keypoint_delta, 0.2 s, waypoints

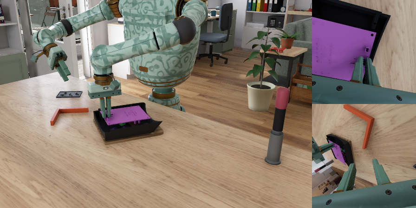R -395 385 1320, 53 70 -47, -41 70 58, 38. L -184 452 1052, 0 100 0, -93 0 -37, 7. Base. Camera 1284, 0 37 93, 100 0 0

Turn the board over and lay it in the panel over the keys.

R499501500502497499503498500 L500509500505499503493499499 B500500500
